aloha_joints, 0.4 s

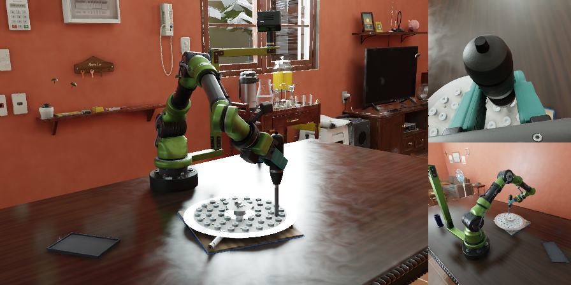R joints 11 44 -12 73 16 114 15, 484 9 935, -5 79 -61, 100 7 1, 36. Camera 1256 -786 1228, -77 60 -21, 62 79 -3
[0.194, 0.763, -0.205, 1.282, 0.280, 1.993, 0.262, 0.39]

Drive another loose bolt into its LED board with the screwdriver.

[0.193, 0.767, -0.204, 1.287, 0.285, 1.983, 0.259, 0.28]
